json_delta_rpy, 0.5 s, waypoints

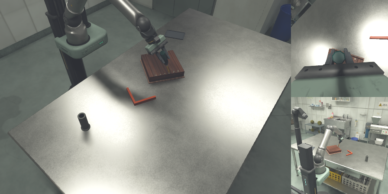R 733 85 187, 55 20 -81, -23 -90 -37, 28. Base. Camera 1251 -704 933, -42 51 -75, 76 64 0

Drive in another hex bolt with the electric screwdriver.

{"arm": {"position": {"x": 22.1, "y": 58.9, "z": 21.3}, "rotation": {"roll": -17.8, "pitch": 4.6, "yaw": -0.5}, "grip": 0.00}}
